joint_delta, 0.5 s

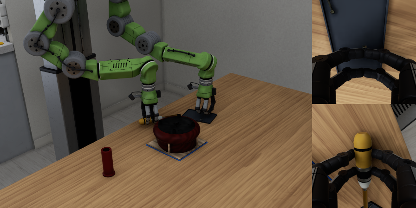R joints -38 -39 77 52 35 -109 -65, 341 7 31, 1 -1 -100, -75 67 -1, 22, tips 18 -20 145, 18 18 145, -18 19 144, -18 -20 145. L joints 1 -6 59 34 34 -105 -56, 524 199 18, 1 -2 -100, -3 100 -2, 0, tips 18 6 129, 18 -6 130, -18 -6 129, -18 6 129. Torso joints 735. Base. Camera 1258 -1321 883, -50 75 -43, 84 54 -4

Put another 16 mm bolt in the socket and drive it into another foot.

R494635457409501502510485t500527486i500462478m500462478r500540476 L496465558464486510888501t500494496i500511493m500511493r500489493 B500500500
